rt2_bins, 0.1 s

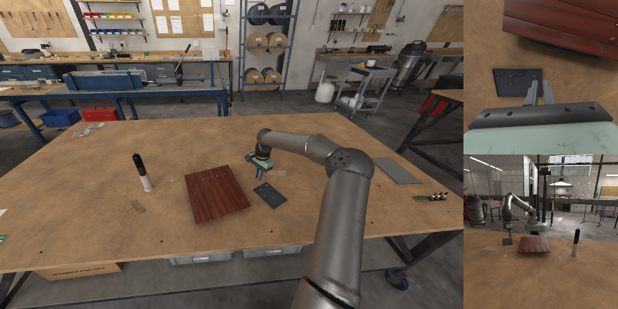R 634 -47 848, -5 7 -100, 82 57 0, 10. Base. Camera 19 142 1455, 80 -7 -60, -9 -100 0

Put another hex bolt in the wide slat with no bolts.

0 127 123 117 133 132 128 231 128 128 128
